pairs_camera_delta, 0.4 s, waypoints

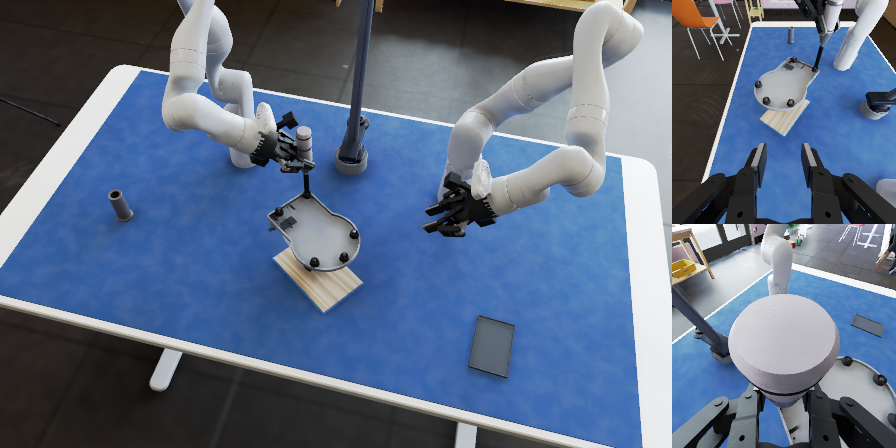R -77 -157 1317, 74 22 64, 27 77 -57, 35. L 214 -13 1199, -71 26 66, 24 -78 57, 39. Camera 1309, 2 -59 -81

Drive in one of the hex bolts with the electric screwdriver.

R: position x=+0 y=+3 z=+3 rotation rx=+0.6 ry=-0.3 rz=+0.2 grip=-35 | L: position x=+0 y=+0 z=+0
